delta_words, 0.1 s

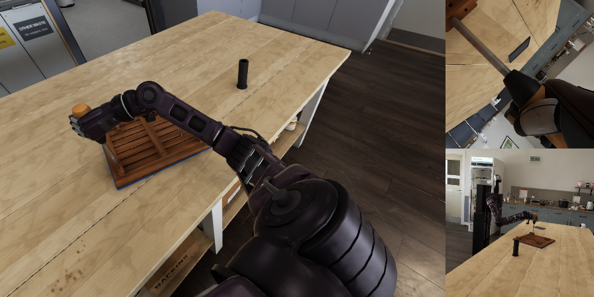R -354 359 380, -94 13 33, -30 21 -93, 0, tips 30 50 88, 16 30 68, 5 25 65, -7 21 62, -18 23 63. Base. Head -51 50. Camera 1301, 0 77 64, 100 0 0

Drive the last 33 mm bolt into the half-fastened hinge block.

R down 2 tipaway 0t498510494i500506475m499514482r498513481l498512473
